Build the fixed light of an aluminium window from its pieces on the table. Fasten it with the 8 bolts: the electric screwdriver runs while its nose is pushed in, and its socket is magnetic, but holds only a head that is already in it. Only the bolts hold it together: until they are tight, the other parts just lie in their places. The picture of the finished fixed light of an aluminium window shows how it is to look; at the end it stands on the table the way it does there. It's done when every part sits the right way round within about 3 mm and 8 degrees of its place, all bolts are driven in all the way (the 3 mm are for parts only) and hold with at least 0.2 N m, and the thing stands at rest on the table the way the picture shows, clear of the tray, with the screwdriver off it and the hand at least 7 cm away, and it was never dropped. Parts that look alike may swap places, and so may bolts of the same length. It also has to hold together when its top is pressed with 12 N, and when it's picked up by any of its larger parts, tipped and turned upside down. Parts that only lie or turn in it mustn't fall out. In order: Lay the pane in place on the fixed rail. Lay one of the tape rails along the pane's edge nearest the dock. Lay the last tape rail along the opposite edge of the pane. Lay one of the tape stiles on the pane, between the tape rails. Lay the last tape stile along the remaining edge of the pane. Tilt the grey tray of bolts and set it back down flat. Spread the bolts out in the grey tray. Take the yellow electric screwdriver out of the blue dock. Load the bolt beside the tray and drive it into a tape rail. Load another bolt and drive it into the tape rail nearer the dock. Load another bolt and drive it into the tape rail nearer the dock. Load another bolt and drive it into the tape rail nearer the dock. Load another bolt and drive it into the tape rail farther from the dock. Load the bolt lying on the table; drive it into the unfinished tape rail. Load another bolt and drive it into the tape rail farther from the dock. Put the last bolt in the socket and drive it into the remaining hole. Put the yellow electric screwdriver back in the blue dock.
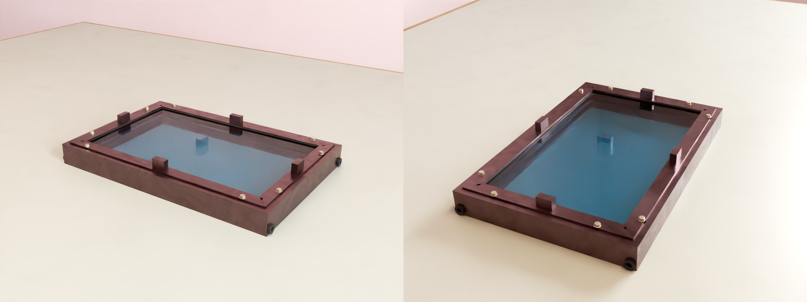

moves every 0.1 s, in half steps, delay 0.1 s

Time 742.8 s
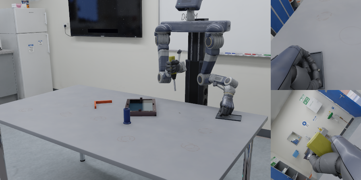C514 R561562657524485404403493477000t536564602i520535571m506534571r491529568l479528566e556606778 L632648668466594505510499599000t518460606i519447608m506457574r490460566l478461560e631608764

Lm500500498r500499498
Le512500505
Lt500500501i500500501m500500498r500500498l501500499
Lt500498500i500501500
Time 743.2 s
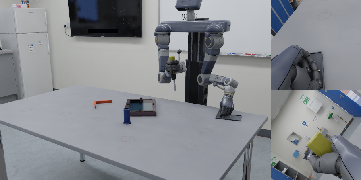C514 R561562657524485404403493477000t536564602i520535571m506534571r491529568l479528566e556606778 L632648668466594505510499599000t518461605i519448607m506457572r490459564l478461558e632608765

Lt500496499i500503499m500500497r500500497l501500498
L501498504t500496498i500504498m500500497l500500498
L501490504t500496498m500500497r500500497l500500498
Rr499514484 L500480503m500500497r500500497l500500498
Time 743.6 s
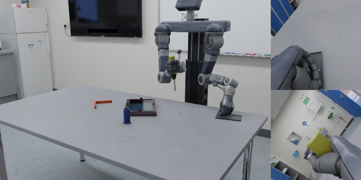C514 R561562657524485404403493477000t536564602i520535571m506534571r491529568l479528566e556606778 L632648668466594505510498599000t518461606i519448607m506457569r490459562l479461556e632608765

Ri502510483 L498472501m500500497l501499498
Rl499512479 L500474503m500500497r500499497l501499498
L500484503m500500497l500499498
Lr500499498l500500498
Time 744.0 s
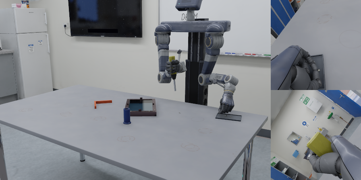C514 R561562657524485404403493477000t536564602i520535571m506534571r492529568l479528566e556606778 L632643668466594505510498599000t518461606i519448607m506457566r490459559l479460554e633608764

Lm500499498l500499498
Lr499499499l500499499
Lm500499499r499499499
Rr498514484
Lr500499499
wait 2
Li501505498
Rm499512486 L500490500497504497500
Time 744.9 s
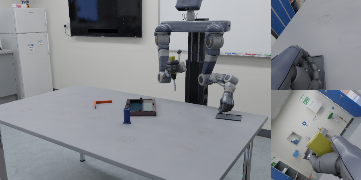C514 R561562657524485404403493477000t536564602i520535571m506534571r491529568l480528566e556606778 L632643668466594505510498599000t518461606i519448607m506455563r490457556l478458551e633608764

L502474496495512488500
L502452493492524478500t500495498
L499432490490536469500
Ri501510482 L486424486495542478500
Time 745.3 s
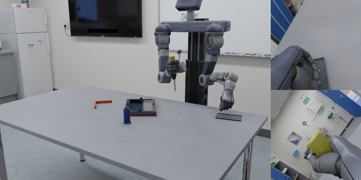C514 R561562657524485404403493477000t536564602i520535571m505534571r491529568l480528566e556606778 L633637667475597505520500598000t518461606i519448608m506455563r490457556l478458551e634609762

L460428487506542498500i501504497
L438444492520534520500
Rl498512480 L423468499532522538500
L416486503538514549500
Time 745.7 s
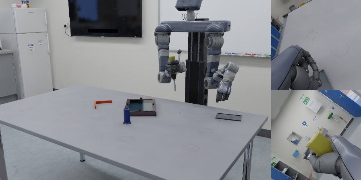C514 R561562657524485404403493477000t536564602i520535571m505534571r491529568l480528566e556606778 L623622664477596517549496587000t518461606i520448608m506455563r490457556l478458551e640611741

L415492501541512552500
L415492501541510555500
L415494501541510555500
L415496501539510553500
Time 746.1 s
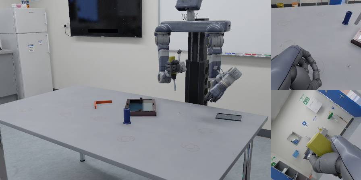C514 R561562657524485404403493477000t536564602i520535571m505534571r491529568l479528566e556606778 L606620666451575544559491580000t518461606i520448608m506455563r490457556l478458551e641611733

Rm500511485r498513483 L413496500541510552500
L412498501541508552500
L412500504542508553500
L410500505539508553500
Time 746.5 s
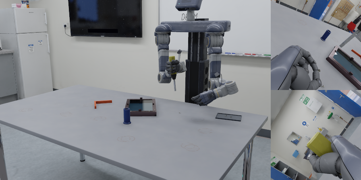C514 R561562657524485404403493477000t536564602i520535571m505534571r491529568l479528566e556606779 L584618666434529569570493571000t518461606i520448608m506455563r490457556l478458551e639609725

L410500502538508552500
L419496503536506543500
Rr498514484 L435488510527504532500
L456482516517502520500
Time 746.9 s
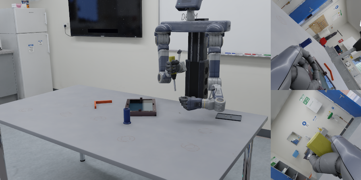C514 R561562657524485404403493477000t536564602i520535571m505534571r491529568l479528566e556606779 L566615667436486576577500564000t518461606i520448608m506455563r490457556l478458551e634607719

L476480518
L489484515
Rl499512479
L500496503
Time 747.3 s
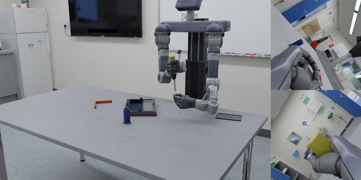C514 R561562657524485404403493477000t536564602i520535571m505534571r491529568l479528566e556606779 L561611670438479575577501564000t518461606i520448608m506455563r490457556l478458551e633607721

hold
Rm500512486 Lt501496497
hold
hold
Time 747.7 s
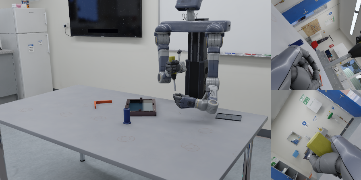C514 R561562657524485404403493477000t536564602i520535571m506534571r491529568l479528566e556606779 L561611670438479575577501564000t518461606i520448607m506455563r490457556l478458551e633607721

Rl498512479
hold
Lt501495498
hold
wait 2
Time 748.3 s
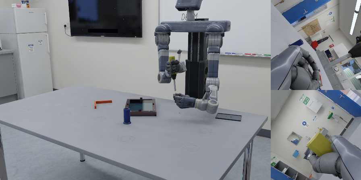C514 R561562657524485404403493477000t536564602i520535571m506534571r491529568l479528566e556606779 L561611670438479575577501564000t518461606i520448607m506455563r490457556l478458551e633607721

hold
Rr499514484
L501496502t501490494i501509494m500500501r500500501
L503494500501500502500t502485490i502514490
L503490500t502484490i502514490
L500490503i502515490r500500499
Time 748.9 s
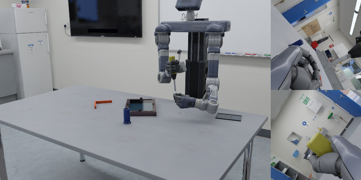C514 R561562657524485404403493477000t536564602i520535571m506534571r492529568l479528566e556606779 L561611669438478575577501564000t518461606i520448607m506455563r490457557l478458551e633607721

L498490504m500500499
L497492505t503484489i503515489
L498494504
L498494504t503483489
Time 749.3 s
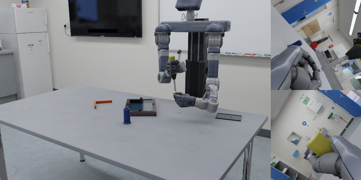C514 R561562657524485404403493477000t536564602i520535571m506534571r492529568l479528566e556606779 L561609670438478575577501564000t518461606i519449608m506455563r490457556l478458551e633608721

L497494505
L497496505
Rr498514484 L497498505
L497498505
